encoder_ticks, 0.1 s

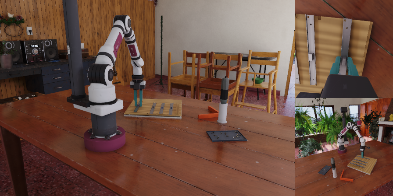R joints -22 44 98 -11 44 160, 396 157 38, 0 0 -100, -51 86 0, 17. Camera -596 -710 457, 75 60 -28, 63 -78 -1
1803,2550,3164,1921,2546,3863,17

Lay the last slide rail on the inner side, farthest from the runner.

1803,2553,3164,1921,2543,3864,12
